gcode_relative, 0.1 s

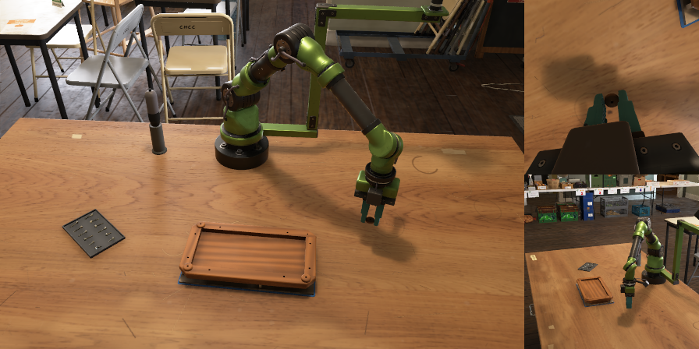R 331 355 58, 0 1 -100, -31 -95 -1, 21. Camera 1166 121 830, -79 -4 -61, -6 100 1

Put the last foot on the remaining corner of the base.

G91 G1 X7.0 Y-22.9 Z2.1 A0.2 B0.0 C-2.0 S0.5
